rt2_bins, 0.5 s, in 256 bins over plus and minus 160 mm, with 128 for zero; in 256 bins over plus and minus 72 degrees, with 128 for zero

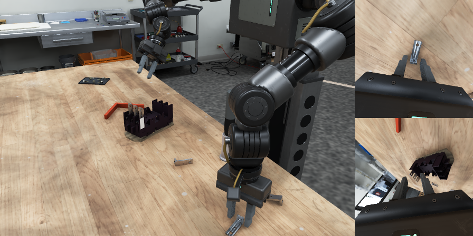R 532 -139 187, 55 44 -71, -81 9 -58, 34. L 531 513 23, -1 0 -100, 44 -90 -1, 34. Base. Camera 878 925 540, -37 -82 -44, -91 42 -1

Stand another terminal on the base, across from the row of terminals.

0 128 128 128 128 128 128 176 128 128 122 128 128 128 176 128 128 128
